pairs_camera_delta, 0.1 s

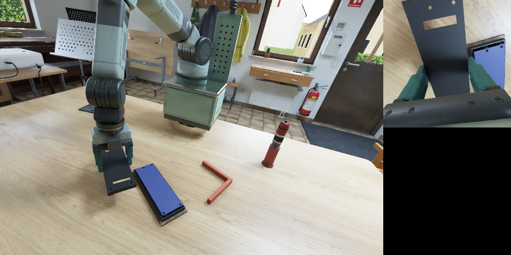R -233 109 532, -13 87 48, 86 -15 49, 72. Camera 458, 12 -87 -49

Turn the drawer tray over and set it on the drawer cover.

position x=+46 y=+3 z=-9 rotation rx=+0.5 ry=-1.6 rz=-1.2 grip=-6
